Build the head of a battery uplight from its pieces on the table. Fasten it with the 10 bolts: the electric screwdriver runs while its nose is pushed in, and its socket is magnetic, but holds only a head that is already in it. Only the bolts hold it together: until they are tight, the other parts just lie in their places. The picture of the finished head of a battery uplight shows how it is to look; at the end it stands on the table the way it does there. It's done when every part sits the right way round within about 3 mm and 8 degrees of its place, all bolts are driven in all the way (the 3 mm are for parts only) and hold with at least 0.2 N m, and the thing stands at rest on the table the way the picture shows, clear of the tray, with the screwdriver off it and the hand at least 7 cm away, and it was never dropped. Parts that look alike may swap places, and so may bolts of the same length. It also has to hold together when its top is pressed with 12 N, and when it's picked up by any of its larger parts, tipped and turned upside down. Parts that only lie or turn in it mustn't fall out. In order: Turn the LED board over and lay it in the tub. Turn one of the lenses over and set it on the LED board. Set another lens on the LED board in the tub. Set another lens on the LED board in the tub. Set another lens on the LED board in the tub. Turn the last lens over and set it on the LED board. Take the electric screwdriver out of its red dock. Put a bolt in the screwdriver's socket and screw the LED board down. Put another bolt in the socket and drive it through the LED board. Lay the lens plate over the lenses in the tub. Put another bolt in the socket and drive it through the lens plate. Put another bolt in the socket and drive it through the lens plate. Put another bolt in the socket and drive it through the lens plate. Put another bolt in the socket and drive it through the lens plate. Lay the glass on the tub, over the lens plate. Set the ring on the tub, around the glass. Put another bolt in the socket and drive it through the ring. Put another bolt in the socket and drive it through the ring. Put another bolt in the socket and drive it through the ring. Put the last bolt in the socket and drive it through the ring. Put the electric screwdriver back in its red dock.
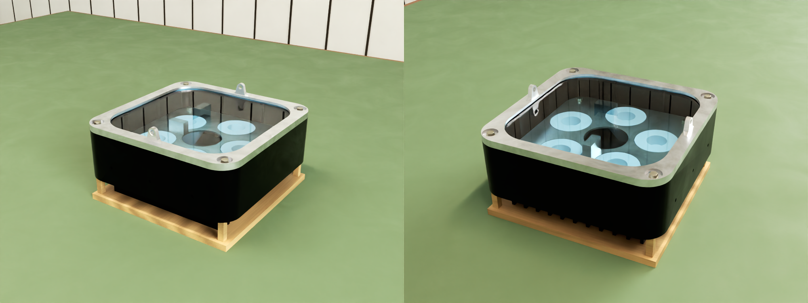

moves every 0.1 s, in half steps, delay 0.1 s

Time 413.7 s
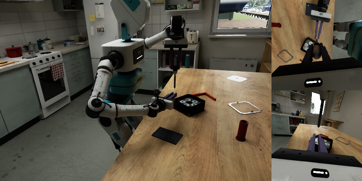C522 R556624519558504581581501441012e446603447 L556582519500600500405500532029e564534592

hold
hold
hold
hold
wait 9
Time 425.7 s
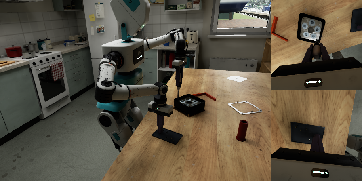C522 R527658472501600499419501559000e461579437 L568618541500600499441500420029e577544616

R495502493 L500506500
R497500494500500500514
R502494501500500500508
R510486507 L500506500
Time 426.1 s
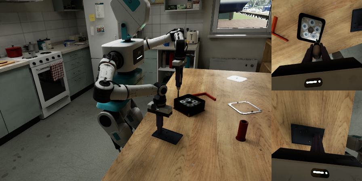C522 R526658470501600499419501559000e460578437 L568618541500600500441500420029e577544616

R516482513
R517484514 L499506502
R516488513
R512492511 L501506503
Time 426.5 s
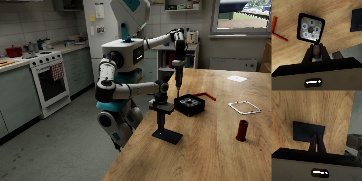C522 R529655473501600499419501559006e464579437 L568618541500600499441499420029e577544616

R507496508
L502506501
hold
hold
